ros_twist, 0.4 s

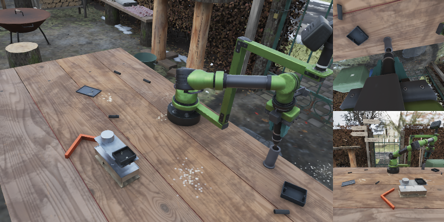R -34 449 206, -33 0 -94, 0 -100 0, 33. Camera 760 763 756, -53 -63 -56, -79 60 7

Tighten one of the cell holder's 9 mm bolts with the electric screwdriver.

twist: {linear: {x: 0.010, y: 0.000, z: 0.022}, angular: {x: 0.00, y: 0.04, z: 0.00}}
gripper: {position: 0.023}
